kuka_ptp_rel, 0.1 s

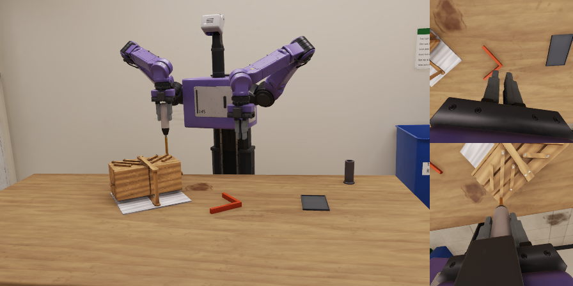R joints 151 34 50 119 -20 -87 70, 392 -117 1072, 0 0 -100, 26 -96 0, 35. L joints 155 42 26 112 -28 -81 59, 461 260 1022, 0 0 -100, 0 100 0, 14. Torso joints 729. Base. Camera 1859 765 1324, -89 -39 -21, -40 92 -4

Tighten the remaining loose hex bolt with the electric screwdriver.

R: PTP_REL {A1 -1.50, A2 -1.35, A3 0.00, A4 -3.25, A5 0.25, A6 -0.71, A7 -1.25}
R: GRIP(1.3)
L: PTP_REL {A1 -0.12, A2 0.01, A3 0.00, A4 -0.12, A5 -0.02, A6 0.01, A7 -0.09}
